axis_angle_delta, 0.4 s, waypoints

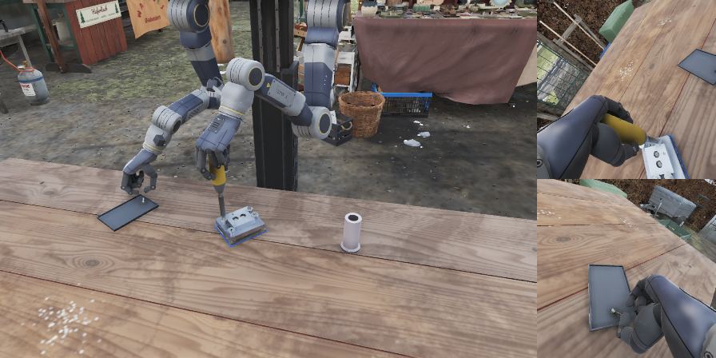R 421 -280 27, 22 14 -97, 51 -86 0, 4, tips 18 33 106, 18 61 108, 6 44 74, -10 40 66, -21 39 59. L 498 14 195, -4 4 -100, -87 50 5, 28, tips 16 -24 124, 24 -67 125, 6 -67 125, -11 -43 56, -22 -42 51. Base. Camera 1216 359 662, -81 -24 -54, -26 96 -4

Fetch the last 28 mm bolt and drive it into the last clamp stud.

right position: 0.9 0.5 -3.1; rotation: 0.06 -0.18 0.98 1.9; gripper: 0.4; thumb: 0.0 0.0 0.0; index: 0.0 0.0 0.0; middle: 0.0 0.0 0.0; ring: 0.0 0.0 -0.1; little: 0.0 0.0 0.0
left position: 0.0 0.0 0.1; gripper: 1.2; thumb: 0.2 -3.1 -1.1; index: -0.2 1.4 -0.4; middle: 0.0 1.2 -0.5; ring: 0.0 0.0 0.0; little: 0.1 0.1 0.1
base: 0.0 0.0 0.0
